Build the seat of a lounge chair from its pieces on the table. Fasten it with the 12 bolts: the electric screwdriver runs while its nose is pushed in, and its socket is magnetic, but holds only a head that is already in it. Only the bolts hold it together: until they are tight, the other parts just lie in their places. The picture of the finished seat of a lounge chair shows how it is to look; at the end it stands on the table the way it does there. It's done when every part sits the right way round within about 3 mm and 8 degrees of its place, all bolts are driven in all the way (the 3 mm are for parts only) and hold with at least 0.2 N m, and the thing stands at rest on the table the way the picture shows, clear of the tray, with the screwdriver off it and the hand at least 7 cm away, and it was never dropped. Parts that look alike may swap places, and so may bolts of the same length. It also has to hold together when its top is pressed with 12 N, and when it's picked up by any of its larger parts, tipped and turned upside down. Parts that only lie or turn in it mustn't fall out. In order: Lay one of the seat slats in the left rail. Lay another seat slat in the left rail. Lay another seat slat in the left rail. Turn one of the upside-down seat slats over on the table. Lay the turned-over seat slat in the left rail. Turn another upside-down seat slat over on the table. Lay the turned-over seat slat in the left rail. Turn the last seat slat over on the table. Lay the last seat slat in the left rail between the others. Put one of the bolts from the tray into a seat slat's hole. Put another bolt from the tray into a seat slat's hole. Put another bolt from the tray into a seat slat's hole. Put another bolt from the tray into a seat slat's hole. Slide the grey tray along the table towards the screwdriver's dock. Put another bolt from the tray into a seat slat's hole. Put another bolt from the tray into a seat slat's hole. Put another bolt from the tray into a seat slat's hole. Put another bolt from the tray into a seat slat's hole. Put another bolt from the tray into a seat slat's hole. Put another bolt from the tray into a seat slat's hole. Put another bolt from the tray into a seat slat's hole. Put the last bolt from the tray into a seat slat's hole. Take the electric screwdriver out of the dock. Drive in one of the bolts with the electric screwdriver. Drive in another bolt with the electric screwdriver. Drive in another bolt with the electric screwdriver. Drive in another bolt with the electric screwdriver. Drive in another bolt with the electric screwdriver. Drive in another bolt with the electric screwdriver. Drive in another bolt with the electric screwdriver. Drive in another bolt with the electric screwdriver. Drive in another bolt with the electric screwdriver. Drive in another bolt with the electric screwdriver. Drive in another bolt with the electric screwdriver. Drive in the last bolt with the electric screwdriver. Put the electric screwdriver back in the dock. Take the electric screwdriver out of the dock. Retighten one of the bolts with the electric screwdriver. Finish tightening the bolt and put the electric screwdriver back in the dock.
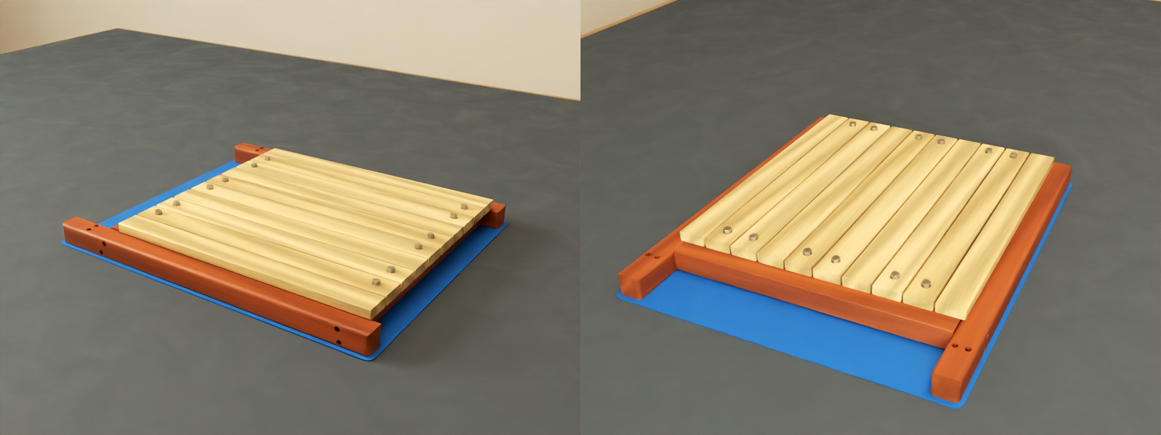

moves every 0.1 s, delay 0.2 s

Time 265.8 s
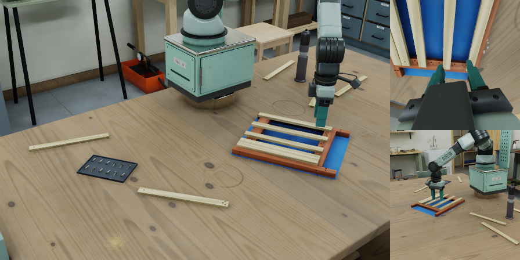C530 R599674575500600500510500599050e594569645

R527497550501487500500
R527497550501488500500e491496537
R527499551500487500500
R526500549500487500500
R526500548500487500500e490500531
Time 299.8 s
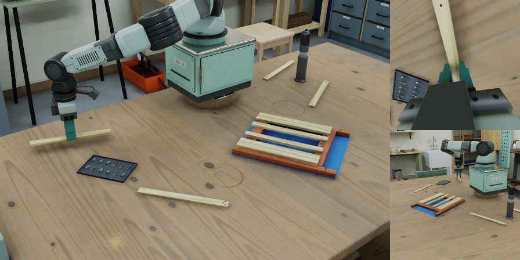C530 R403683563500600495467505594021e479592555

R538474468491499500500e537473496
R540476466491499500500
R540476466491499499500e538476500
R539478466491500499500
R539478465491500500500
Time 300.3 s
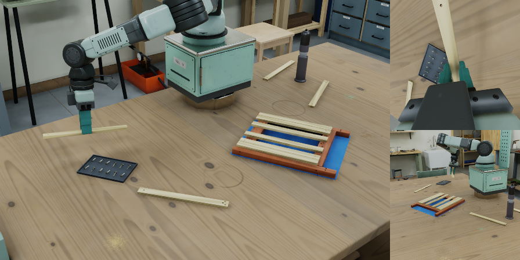C530 R421670547499598480465519592021e498578553

R540479465491499500500e537479506
R542478465491499500500
R542479465491499500500e537483509
R542479464490499500500
R543479463490499500500
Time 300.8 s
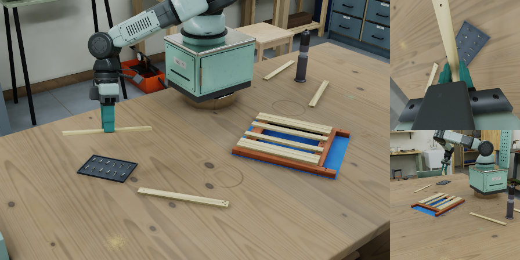C530 R442658529500593464464533587021e517567557

R542480464490500500500e533487513
R542481465491499500500
R541482466491499500500
R540483466491499500500e527493514
R541483465491499500500
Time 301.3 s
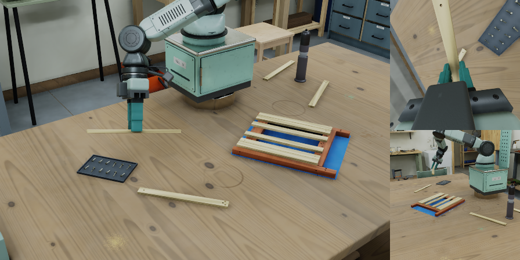C530 R461649512500587450463546581021e531561562

R541484465491500500500
R541486465490500500500e525500512
R539489468490499500500
R537493470491499500500
R532496473492500500500
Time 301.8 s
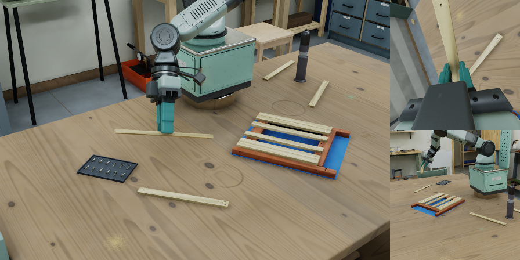C530 R484640492500577436462559571021e546559569

R526500479494500501500e516512504
R516501487495500501500
R509502492
R503502496
R501502499
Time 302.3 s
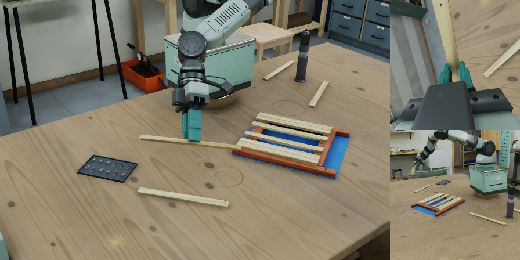C530 R497639481499569427461567564021e553563571

hold
hold
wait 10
R502498502501500499500
R504497504502501499500
R510496511504503497500
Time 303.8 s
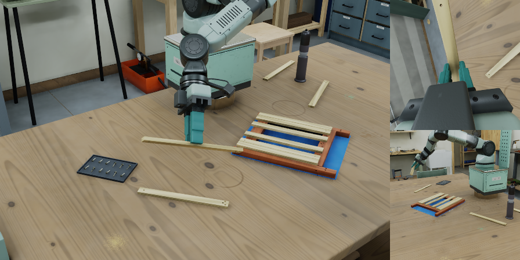C530 R497640480499569427461567564021e553563571

R516498518506505496500
R524501527509507495500
R531506534511508494500e514478525
R536510539512509493500
R538514542513510493500
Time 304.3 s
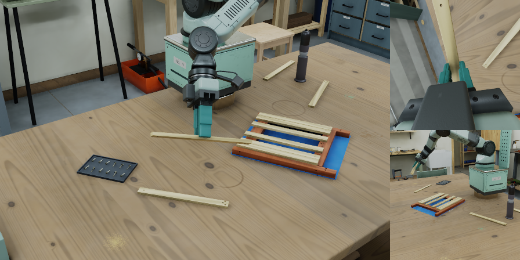C530 R504639487499575433469563571021e555556577

R538518542513511494500e515487526
R538520543513511494500
R537521543513511494500e517496524
R536521542512511495500
R538524543513512496500
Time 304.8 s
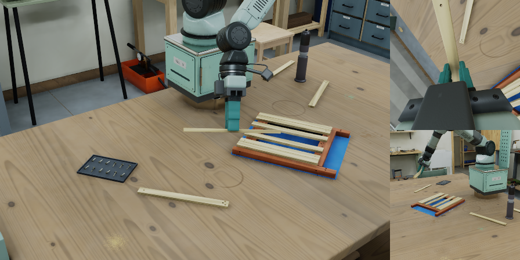C530 R523646508498587451491549587021e563548591

R537524542513512496500
R537524543513512496500e522511522
R536524542512512497500
R534526540512513498500
R533526538512513498500
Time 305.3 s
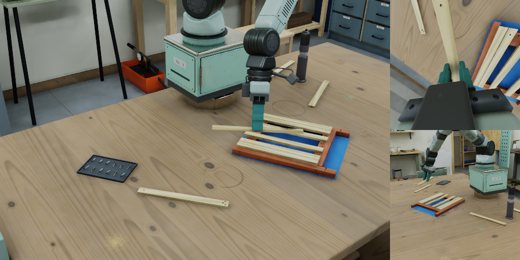C530 R544659532498596474515526595021e576551604

R531527535512512498500
R527526531511511499500e516521511
R521525524510510500500
R516523518508508500500
R509520511505506499500
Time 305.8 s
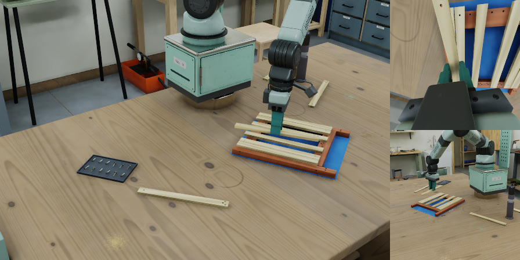C530 R559671548497600492534509594021e583559610

R505516506503503499500
R502510502
R501506501
hold
hold
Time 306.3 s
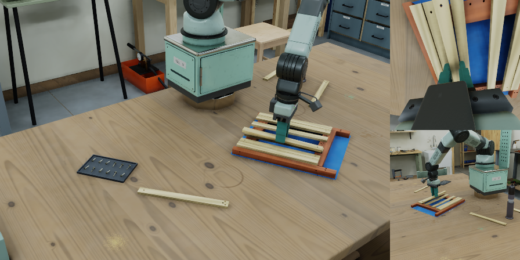C530 R564681554497600501542500591021e586566609

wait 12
R500501500
R500502500
R500504499
R500504499
R500505500
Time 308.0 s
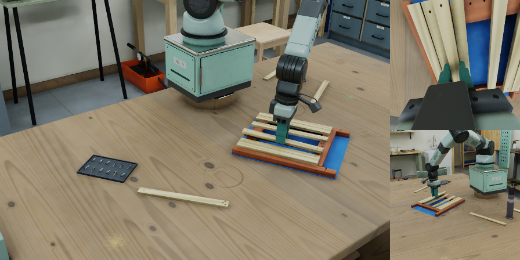C530 R564682554497600501542500591021e586566608

R500504500
R500504500
R500504500
R500504500
hold
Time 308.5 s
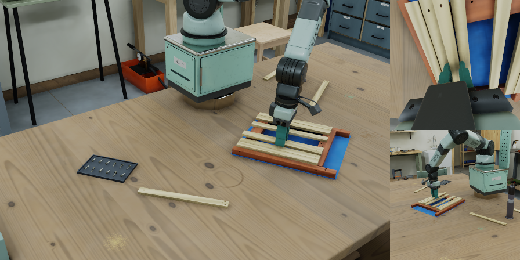C530 R564684553497600501542500591021e586568607

hold
R500500500
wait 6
R500500500500501500515
R500500500500501500506
hold
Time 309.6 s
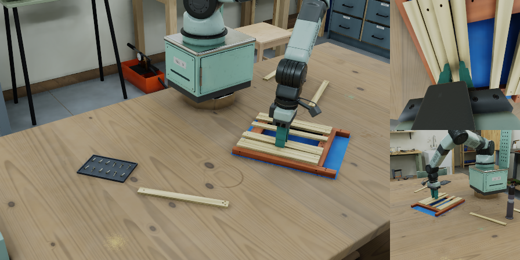C530 R564685553497600501542500591021e586568607

hold
hold
hold
hold
R501498500
R504497498500500500480
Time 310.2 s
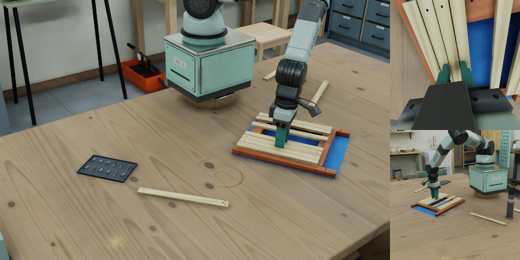C530 R564685553497600501543500590027e586569607

R511496495
R520496491
R530497488499500499500
R535499486499500498500
R531501487499500498500
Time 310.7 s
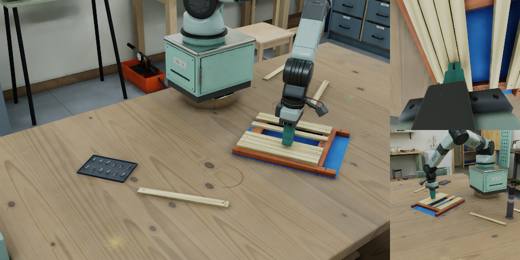C530 R570683551497600501543500590003e586569608

R521503490
R512505493500500499500
R505506497
R501505499
R501503500
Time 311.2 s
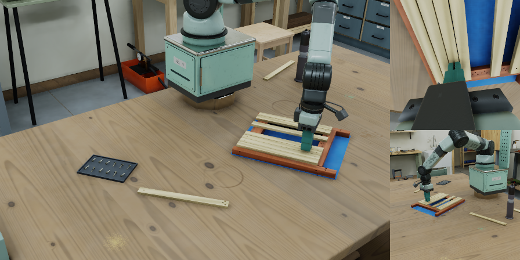C530 R581684545499600500543500590003e588573608

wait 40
R501500500
R499496499e501499503
R497490497500499500500
R491486493500499500540
R484482486500498500540
R476483478500498500540
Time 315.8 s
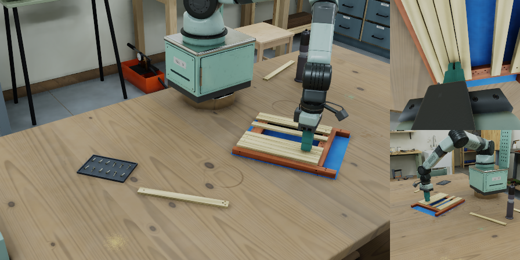C530 R581683545500600500542500591003e588573608

R468484470500497500537
R461487465500497500500e483498470
R458490462500497500500
R458494462500497500500
R456496461500497500500
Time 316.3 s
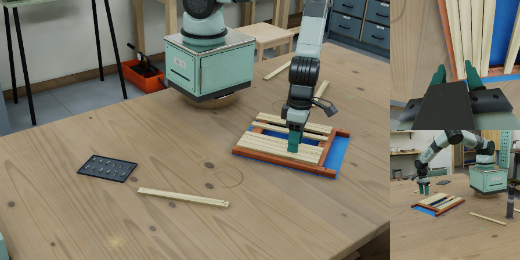C530 R565674531500600500538500593050e579569594

R457498462500497500500e475509465
R456499462499497500500
R456501462499497500500
R457503463500497500500
R458505464500497500500e467519468
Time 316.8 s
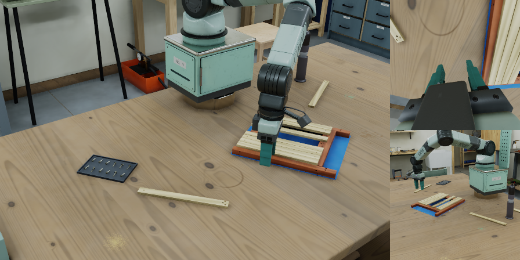C530 R545673514500600500533500594050e568572580

R460507464500497500500
R465511468499497500500
R471514474499497500500
R479515481
R486514487500498500500
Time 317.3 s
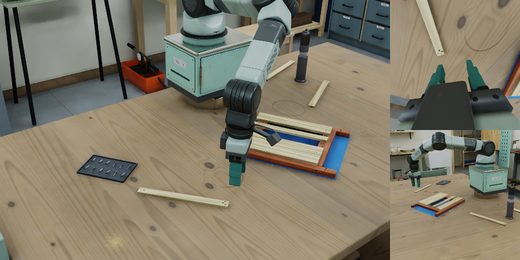C530 R522677494500600500528500596050e547584562

R492512492
R497508497
R498504499
hold
hold
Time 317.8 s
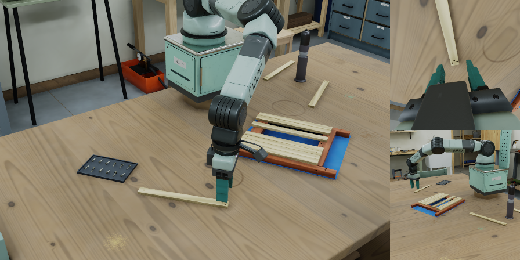C530 R517683490500600501525500597050e542589559

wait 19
R500501500500500500497
R500503499
R500507499
R500512500500500500497
R500517501
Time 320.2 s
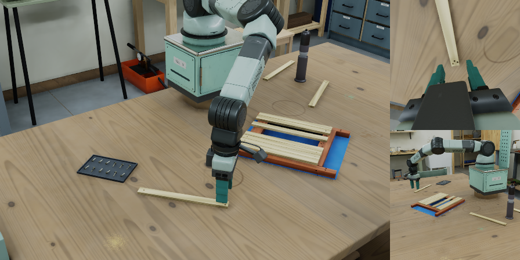C530 R517684489500600500525500597047e542590558

R500516500500500500497
R500514499
R500509499499500500497e501509500
R500506500
hold
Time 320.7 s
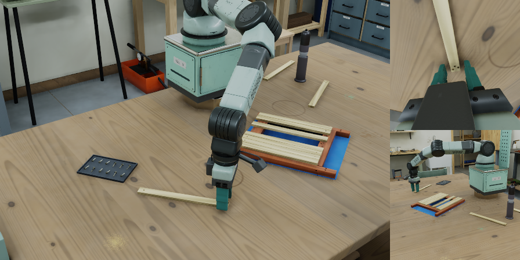C530 R517690489500600500525500597041e540594558

hold
R500500500500500500497
hold
R500500500500500500497
hold
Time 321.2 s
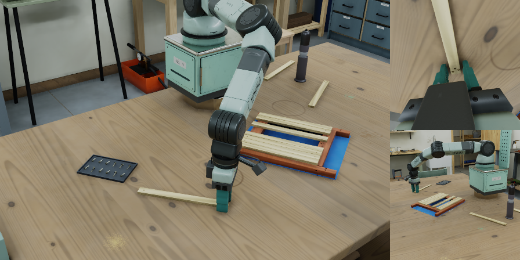C530 R517692489500600499525501597035e541596558

R499500500500500500497
hold
R500500500500500500497
hold
R500500500500500500497
